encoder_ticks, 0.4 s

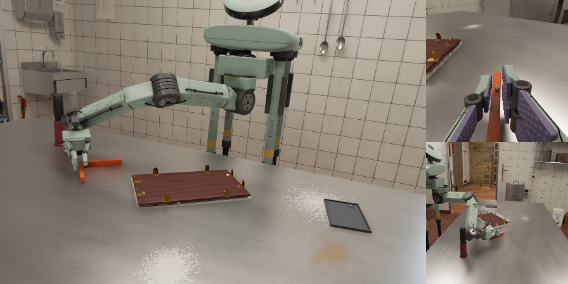R joints 25 101 125 68 121 115 -127, 781 -325 45, 67 70 -24, 71 -70 -4, 13. Torso joints 543. Base. Camera 1493 331 403, -91 -30 -29, -34 94 8
2328,3203,3474,2817,3424,3359,606,13,543,0,0,2048

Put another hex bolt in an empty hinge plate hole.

2339,3191,3490,2809,3427,3359,570,13,542,0,0,2048
